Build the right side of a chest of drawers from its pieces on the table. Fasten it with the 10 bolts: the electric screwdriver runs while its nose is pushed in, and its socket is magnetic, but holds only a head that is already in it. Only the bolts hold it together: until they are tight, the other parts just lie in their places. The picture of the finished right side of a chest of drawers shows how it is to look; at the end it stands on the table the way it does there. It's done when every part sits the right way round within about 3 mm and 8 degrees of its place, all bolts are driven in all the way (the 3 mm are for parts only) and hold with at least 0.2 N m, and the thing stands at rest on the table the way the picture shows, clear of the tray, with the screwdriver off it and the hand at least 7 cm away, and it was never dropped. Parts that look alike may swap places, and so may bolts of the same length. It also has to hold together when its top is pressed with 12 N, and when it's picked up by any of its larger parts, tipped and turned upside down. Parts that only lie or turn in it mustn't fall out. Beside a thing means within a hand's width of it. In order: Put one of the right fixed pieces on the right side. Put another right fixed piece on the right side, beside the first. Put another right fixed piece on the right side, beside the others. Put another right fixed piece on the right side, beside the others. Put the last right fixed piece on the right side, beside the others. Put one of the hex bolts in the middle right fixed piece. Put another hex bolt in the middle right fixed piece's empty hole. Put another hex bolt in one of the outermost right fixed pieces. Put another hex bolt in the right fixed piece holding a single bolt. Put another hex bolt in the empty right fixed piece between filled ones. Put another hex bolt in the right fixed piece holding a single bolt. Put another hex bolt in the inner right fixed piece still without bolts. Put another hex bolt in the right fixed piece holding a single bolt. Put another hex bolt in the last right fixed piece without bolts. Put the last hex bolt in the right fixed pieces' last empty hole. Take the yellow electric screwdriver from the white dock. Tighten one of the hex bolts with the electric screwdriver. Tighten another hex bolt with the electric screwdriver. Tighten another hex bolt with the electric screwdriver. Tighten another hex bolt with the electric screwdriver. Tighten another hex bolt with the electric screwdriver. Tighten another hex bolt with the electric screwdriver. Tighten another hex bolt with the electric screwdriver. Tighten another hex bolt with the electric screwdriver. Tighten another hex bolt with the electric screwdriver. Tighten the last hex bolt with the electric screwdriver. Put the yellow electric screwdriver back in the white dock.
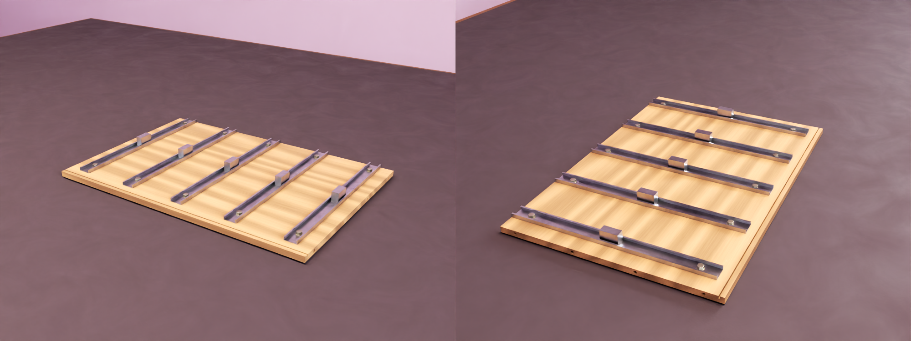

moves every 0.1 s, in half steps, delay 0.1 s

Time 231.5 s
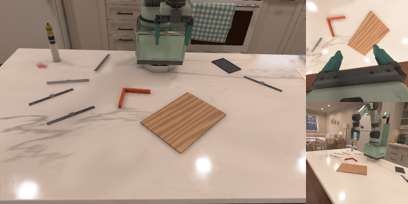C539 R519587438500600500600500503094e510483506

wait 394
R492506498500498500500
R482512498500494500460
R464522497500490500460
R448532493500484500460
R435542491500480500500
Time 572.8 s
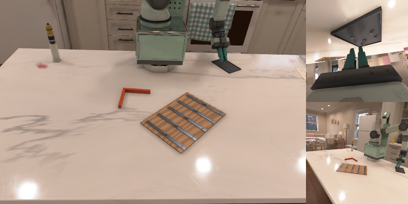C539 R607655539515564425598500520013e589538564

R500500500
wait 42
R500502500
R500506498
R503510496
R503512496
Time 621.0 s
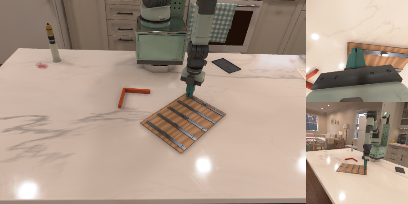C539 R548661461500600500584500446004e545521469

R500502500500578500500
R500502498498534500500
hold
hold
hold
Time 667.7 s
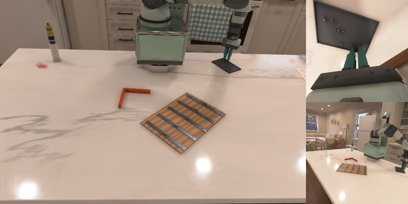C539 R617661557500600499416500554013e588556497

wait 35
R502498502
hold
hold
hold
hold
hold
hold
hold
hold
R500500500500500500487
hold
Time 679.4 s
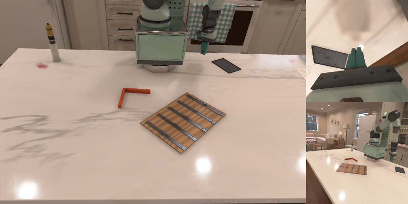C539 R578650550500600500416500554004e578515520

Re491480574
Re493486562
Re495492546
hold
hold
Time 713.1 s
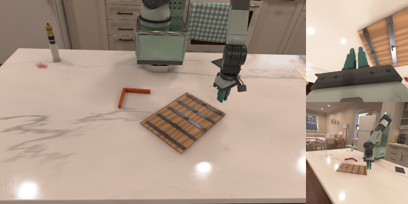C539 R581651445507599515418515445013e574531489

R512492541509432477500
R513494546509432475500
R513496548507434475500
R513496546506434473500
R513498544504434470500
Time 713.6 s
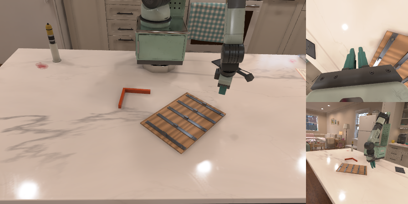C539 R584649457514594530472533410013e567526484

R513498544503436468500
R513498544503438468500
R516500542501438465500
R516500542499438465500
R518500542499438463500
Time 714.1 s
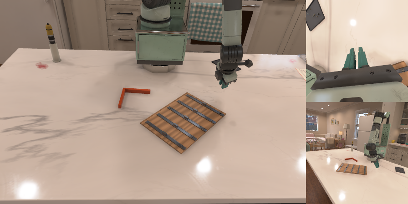C539 R588649469519589542538532413013e560524478

R518500541497440463500
R520500543496440460500
R521498547496442460500
R522500552496442458500
R524502550494444458500
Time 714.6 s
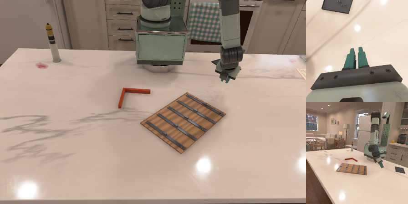C539 R594649481523583551587506451013e554526473

R524502550493444456500
R524500550491444455500
R523500548491446455500
R520500549491444453500
R520496551489446453500
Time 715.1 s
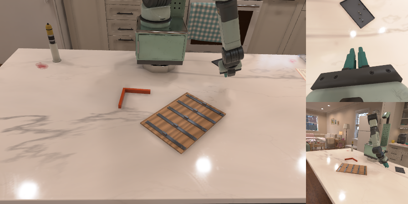C539 R600649495527577559594466501013e550530467

R522496553487448452500
R520498551487448452500
R518500553487448452500
R516500552487450452500
R515500554486450450500
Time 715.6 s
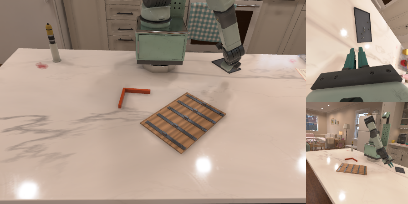C539 R606649509529572564558434548013e547537461

R514498552486452450500
R515498554486452450500
R515502556484452450500
R515506554481452451500
R515506556481454451500
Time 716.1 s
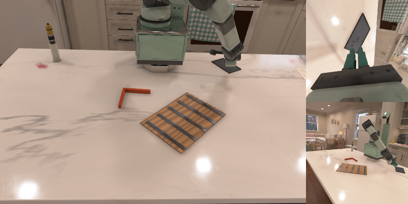C539 R610649524530567568495430572013e546548458

R514506560482454449500
R512508562482452449500
R510512559480452449500
R511514557480454449500
R509516553481456451500
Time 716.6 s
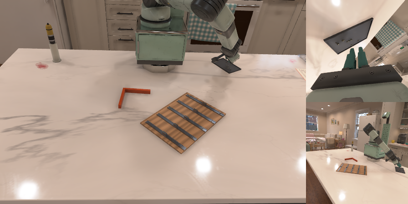C539 R614651540531565569436460566013e551557459

R509516547482462458500
R507514536485470466500
R503510525491478476500
R503508515495486485500
hold
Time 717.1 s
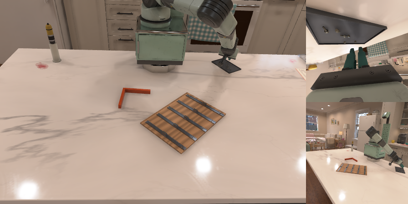C539 R616655551531564570410497543013e558564462

hold
hold
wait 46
R500502502
R500504502
R500510502
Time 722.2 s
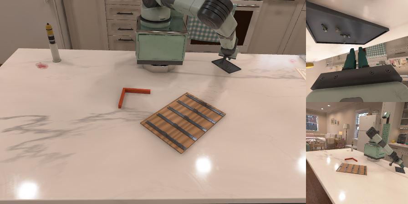C539 R616655552531564570409500541013e559564463

R502514502
R501516504
R502514502
R502512500
R500508500
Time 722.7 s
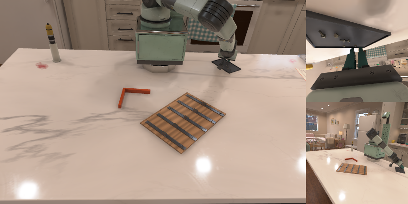C539 R617659553531564570409500541013e560568463

R500506500
hold
hold
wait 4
R500500500498498500495
hold
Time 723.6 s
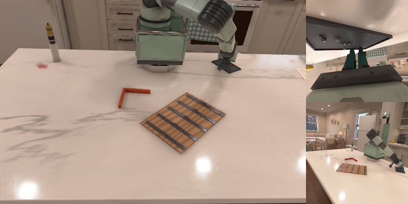C539 R617660553531564570409500541013e560569463

R500500500500500500500
hold
hold
hold
hold
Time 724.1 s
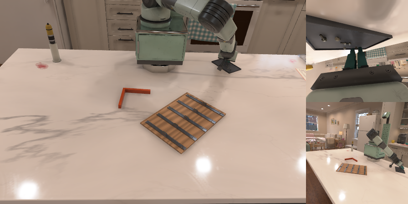C539 R617660553531565570409500541007e560568463

hold
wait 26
Re491512494
hold
Re489514492
R500500500
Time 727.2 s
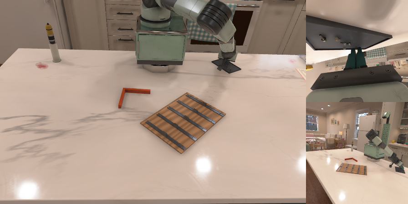C539 R617660553531564570409500541007e559570463

Re488518491
Re482526490
Re480530488
Re476538487
R500500500e468546487
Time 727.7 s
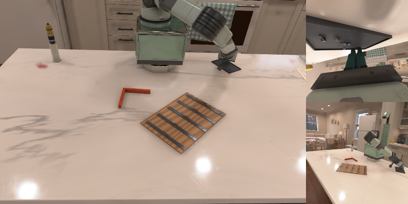C539 R617660553531564570409500541007e555576460

R500498500498500500500e477532491
R500496498495498497500e496500497
R498494502485494495500e532446513
R495490505475490493500
R492488511466486489500
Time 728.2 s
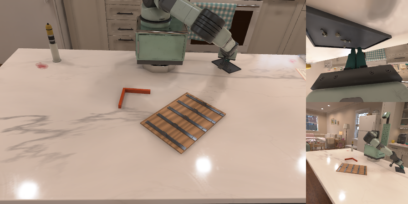C539 R616659553531569565408506538007e554577460

R489492514454480486500
R489496512448478487500
R487498512443474488500
R485500513443472490500
R485500515440470494500
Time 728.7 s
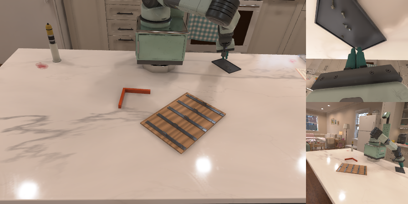C539 R613657556529589535404527510007e567564469

R483502515441470498500
R483502515443468500500
R483502513444468505500
R483502511445470507500
R488504508451474508500
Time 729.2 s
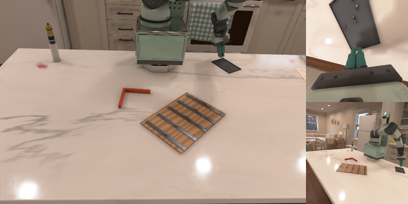C539 R609658560525596492408521468007e587550499

R491508506459478510500e528504590
R493512503470484508500
R496512501481490504500
R500508500489494502500
R500506500495498503500
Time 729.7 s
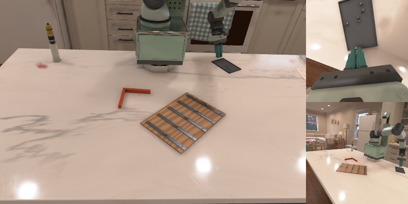C539 R607660561522592468414503449007e594550520

R500504500498500502500
hold
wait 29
R500502500
hold
R498504498
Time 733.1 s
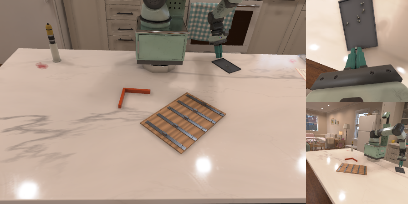C539 R607661561522592467414502449007e595551522

R498506498
R500506500
R500504500
R500504500
hold
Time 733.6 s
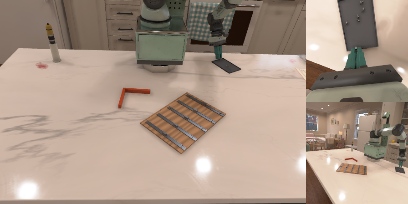C539 R607662561522592467414502449007e595552522

hold
R500500500500500500506
hold
hold
hold
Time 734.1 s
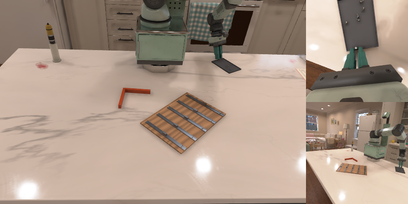C539 R607663561522592467414502449013e595552522

hold
hold
hold
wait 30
R500500500504496503500
R500498500507488506500
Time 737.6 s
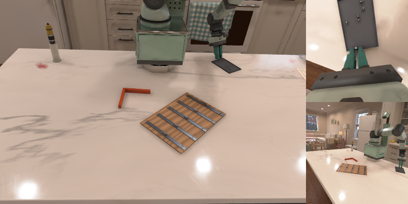C539 R607663561522592467414502449013e595552522

R500496498511482508500
R501496496512478511500
R501496496516474511500
R501496494516472513500
R503496495515470515500
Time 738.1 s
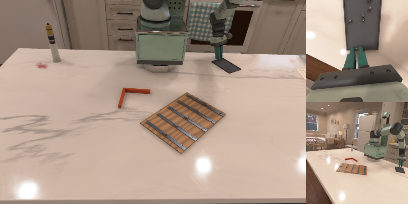C539 R607662560519596480424501435013e592549513

R503496495515470517500e485496456
R505498495513472517500
R505498497513474517500
R504498499509476516500
R504500499507480514500
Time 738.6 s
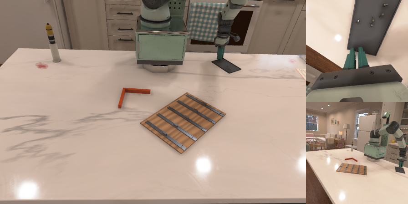C539 R608661559507600496444501417013e588547503

R502500498504486509500
hold
hold
hold
hold
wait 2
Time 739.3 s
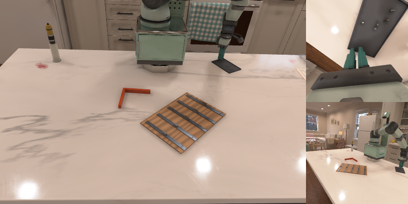C539 R608661559501600500453500412013e588548501

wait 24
R500502498
hold
hold
hold
hold
hold
hold
hold
hold
hold
R500500500500500500487
hold
hold
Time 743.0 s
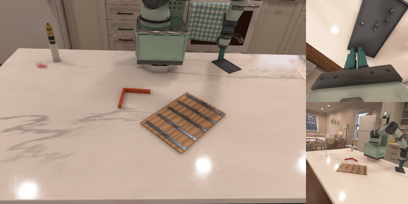C539 R608661559501600500453500412005e588548501

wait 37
R500498500
R500494500
R500488500
R500486500
R498488500
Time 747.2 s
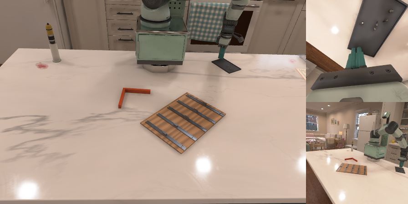C539 R608660559501600500453500412004e587547500

R498490500
R498492500
hold
hold
hold
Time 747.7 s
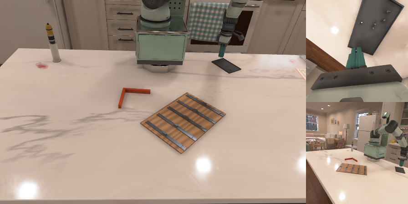C539 R608657558501600500453500412004e587545500

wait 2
Re500490508
Re504458540
Re504436568
Re502434578
Re499442582
Re496450579
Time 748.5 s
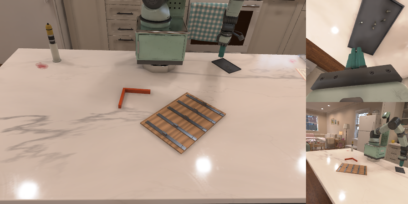C539 R608657559501600500453500412004e587535512

Re495460574
Re493468572
Re493476564
Re492482558
Re493486552
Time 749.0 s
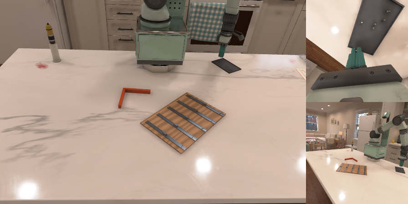C539 R608657559501600500453500412004e586524532

Re493490542
Re497494526
hold
hold
hold
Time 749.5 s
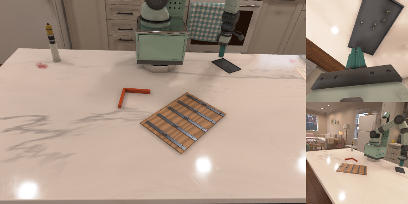C539 R608657559501600500453500412004e585522541

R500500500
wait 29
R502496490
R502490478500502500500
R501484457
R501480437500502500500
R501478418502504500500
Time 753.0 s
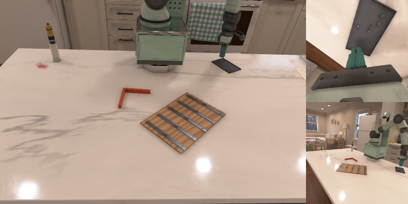C539 R608655554501600500452500412004e584520537

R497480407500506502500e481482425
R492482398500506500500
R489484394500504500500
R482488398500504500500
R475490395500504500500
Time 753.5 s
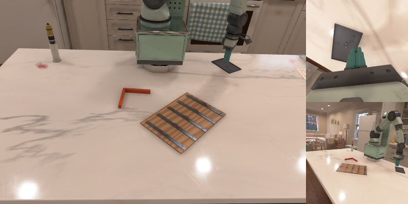C539 R607650528501600500449501414005e578516516

R469492395500504500500
R466494399e460494435
R457496401498504502500
R450496404
R445498409500504500500
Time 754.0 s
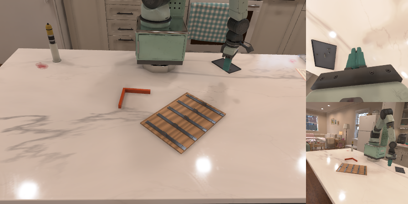C539 R598648500500600500445500416004e567514496

R441498412
R434500415500502500500
R427500418500504500500
R424500423
R419502428
